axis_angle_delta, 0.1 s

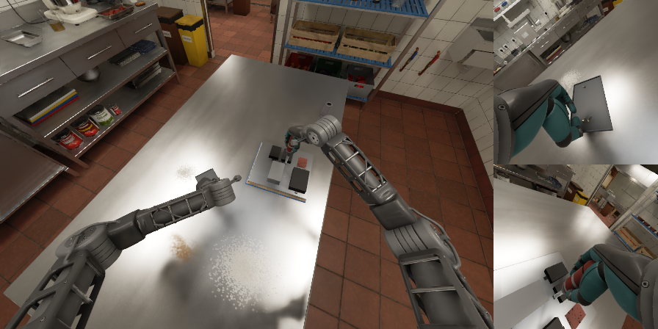R 662 -188 915, -3 1 -100, 98 20 -3, 27, tips 15 24 124, 24 65 125, 6 66 125, -10 44 56. L 505 156 794, 1 1 -100, -60 -80 -2, 2, tips 17 -34 107, 18 -59 108, 7 -43 74, -10 -40 66. Base. Head 0 58. Camera 229 0 1476, 52 0 -85, 0 -100 0

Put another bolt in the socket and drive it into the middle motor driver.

right position: -0.1 0.0 -0.6; rotation: -0.59 -0.61 -0.53 0.1; gripper: 1.2; thumb: 0.3 3.1 -1.1; index: -0.2 -1.4 -0.4; middle: 0.0 -1.4 -0.5
left position: 0.0 0.0 0.0; gripper: 0.1; thumb: 0.0 0.0 0.0; index: 0.0 0.0 0.0; middle: 0.0 0.0 0.0; ring: 0.0 0.0 0.0
